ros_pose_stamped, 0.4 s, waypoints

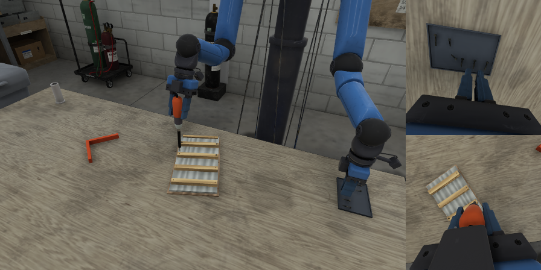R 573 -226 206, 34 -3 -94, -3 -100 2, 39. L 525 351 49, -1 1 -100, 100 4 -1, 12. Base. Camera 1239 183 665, -74 -35 -58, -43 90 1
right_pose: {position: {x: 0.5729, y: -0.2259, z: 0.2059}, orientation: {x: 0.985, y: -0.012, z: 0.172, w: 0.013}}
right_gripper: {position: 0.0389}
left_pose: {position: {x: 0.5247, y: 0.3509, z: 0.0486}, orientation: {x: -0.693, y: -0.721, z: 0.000, w: 0.006}}
left_gripper: {position: 0.0115}
base: {forward: 0.0000, left: 0.0000, turn_left: 0.000}

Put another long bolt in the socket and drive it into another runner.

right_pose: {position: {x: 0.5728, y: -0.2268, z: 0.2035}, orientation: {x: 0.985, y: -0.012, z: 0.172, w: 0.013}}
right_gripper: {position: 0.0012}
left_pose: {position: {x: 0.5246, y: 0.3511, z: 0.0486}, orientation: {x: -0.693, y: -0.721, z: 0.000, w: 0.006}}
base: {forward: 0.0000, left: 0.0001, turn_left: 0.000}
